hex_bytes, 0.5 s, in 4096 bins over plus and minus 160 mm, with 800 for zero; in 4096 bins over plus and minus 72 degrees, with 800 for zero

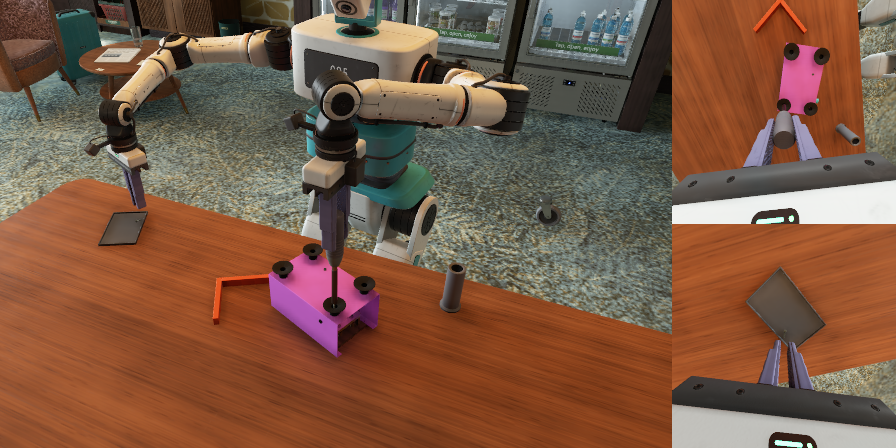R -534 776 1174, 0 100 0, -70 0 71, 13. L 1 547 718, 0 100 0, 48 0 88, 32. Base. Camera 837, 0 59 81, 100 0 0

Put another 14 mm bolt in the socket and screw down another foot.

800800800800800800E587FA7F6866800800800D40800800800
